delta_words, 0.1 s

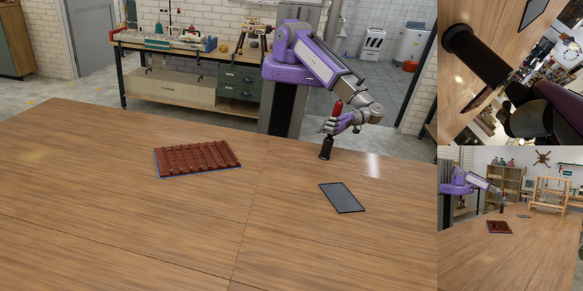R 421 526 1067, -89 10 44, -42 18 -89, 0, tips 36 64 103, 19 32 74, 5 29 74, -8 26 68, -20 28 65. Base. Camera 663, 3 52 86, 100 -5 0

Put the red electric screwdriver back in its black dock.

R right 0 tipaway 0t498502499i501499496m500500500r500500499l502502486 B500500500
